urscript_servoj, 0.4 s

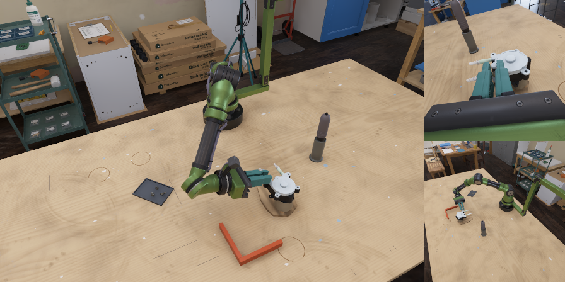R joints 22 61 -22 73 16 145 -21, 457 -89 114, 9 97 -24, 100 -9 0, 11. Camera 960 -464 783, -70 30 -65, 42 90 -4
servoj([0.3753, 1.0650, -0.3847, 1.2736, 0.2852, 2.5298, -0.3602])
rq_move(226)

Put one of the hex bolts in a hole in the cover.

servoj([0.3757, 1.0724, -0.3843, 1.2714, 0.2891, 2.5254, -0.3612])
rq_move(185)
